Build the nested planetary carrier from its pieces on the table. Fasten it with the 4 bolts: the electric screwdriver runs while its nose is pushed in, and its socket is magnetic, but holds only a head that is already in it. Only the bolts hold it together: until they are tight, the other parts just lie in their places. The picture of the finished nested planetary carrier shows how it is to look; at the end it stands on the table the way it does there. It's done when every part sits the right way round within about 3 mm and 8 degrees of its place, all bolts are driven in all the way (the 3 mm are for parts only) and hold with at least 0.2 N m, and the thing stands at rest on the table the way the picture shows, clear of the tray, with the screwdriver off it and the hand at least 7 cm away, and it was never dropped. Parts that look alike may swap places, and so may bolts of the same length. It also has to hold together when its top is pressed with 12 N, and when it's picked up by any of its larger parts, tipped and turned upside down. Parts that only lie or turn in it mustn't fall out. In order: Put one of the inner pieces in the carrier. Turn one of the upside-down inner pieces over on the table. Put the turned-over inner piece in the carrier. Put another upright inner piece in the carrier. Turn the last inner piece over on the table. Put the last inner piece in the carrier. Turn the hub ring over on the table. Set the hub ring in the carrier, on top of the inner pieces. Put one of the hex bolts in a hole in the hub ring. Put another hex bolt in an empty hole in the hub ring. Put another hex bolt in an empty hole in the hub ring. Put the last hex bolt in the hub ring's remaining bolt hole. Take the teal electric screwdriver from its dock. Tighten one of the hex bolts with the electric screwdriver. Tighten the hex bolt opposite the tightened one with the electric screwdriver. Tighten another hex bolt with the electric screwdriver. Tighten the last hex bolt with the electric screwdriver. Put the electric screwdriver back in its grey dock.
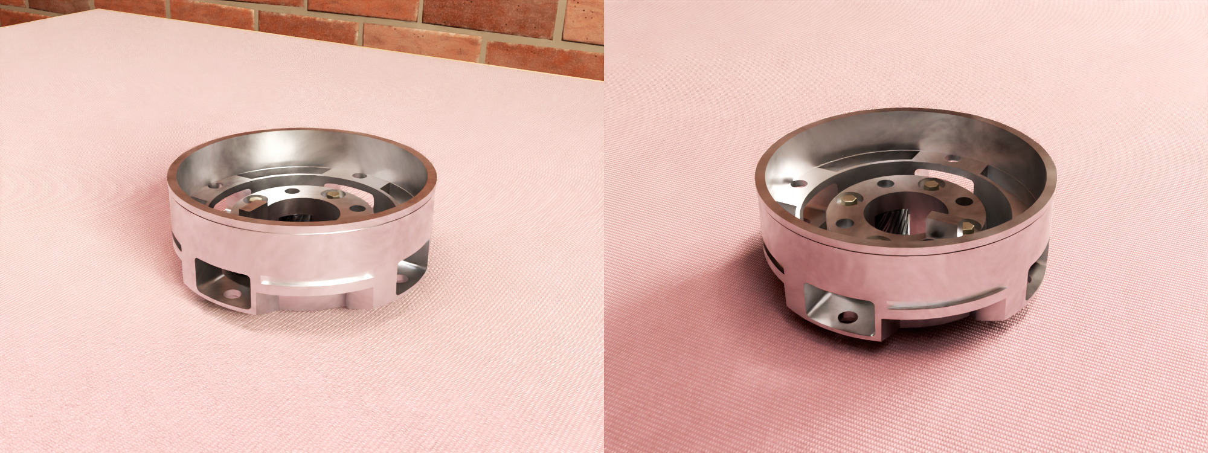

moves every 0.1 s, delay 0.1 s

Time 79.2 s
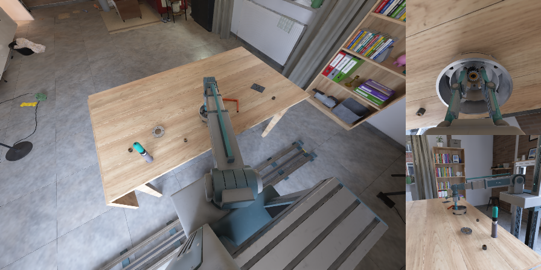C559 R505693429498600498596502528026e511635403

R500502500
R499502500
R499503500
R500504501
R500505501
R500500500
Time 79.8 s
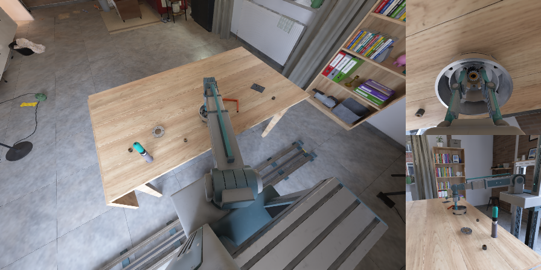C559 R505694429499600498596502528026e510636404

hold
hold
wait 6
R500499501499504500500
R500499501499511500500
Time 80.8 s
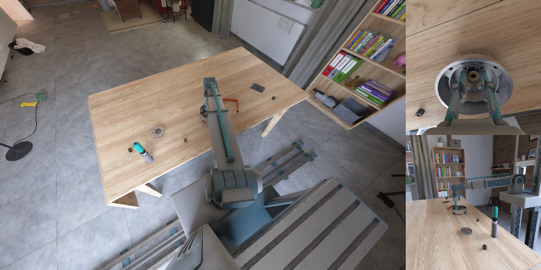C559 R505694429498600498596502528026e510635403

R500498500500517500500
R500498500500521500500
R500497500501518500500
hold
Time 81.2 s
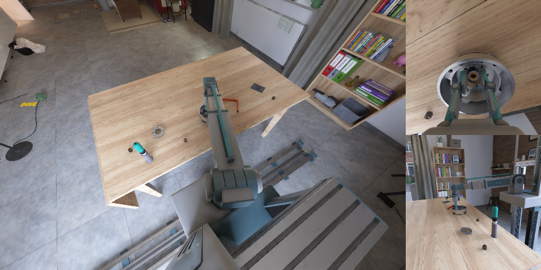C559 R506693430498600498599502511026e510635404

R500497500500501500500
R500498500500491500500
R500499500500484500500
R500501500500480500500
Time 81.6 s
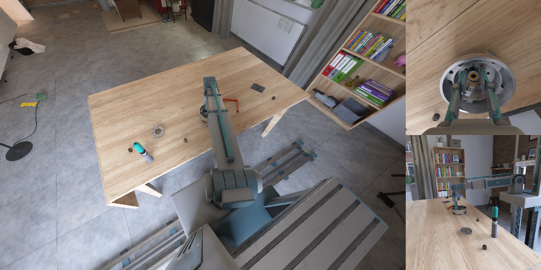C559 R506693430498600498599502510026e510635404

R500502501500483500500
R500502501500489500500
R500502501
R500502500
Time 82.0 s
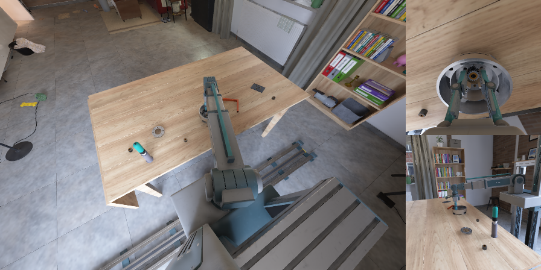C559 R505693430498600498596502527026e510635404

R500503500500499500500
hold
R500503500
R500504500
R500505500
R500500500
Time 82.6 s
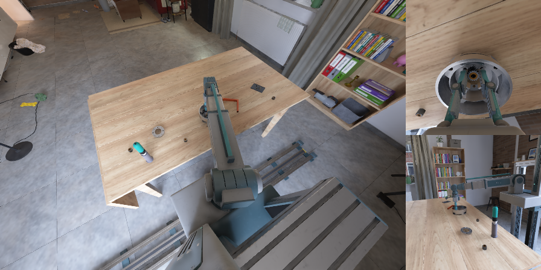C559 R505693430498600498596502528026e510635404

hold
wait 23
R501500500500502500500
R501500500500504500500
R500499500500507500500
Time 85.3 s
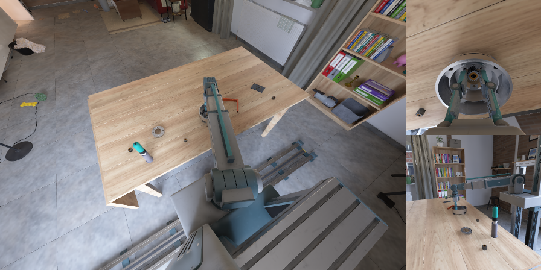C559 R506693430498600498596502527026e511635404

R500499500500510500500
R500499500500513500500
R500499500500515500500
R500499500500514500500
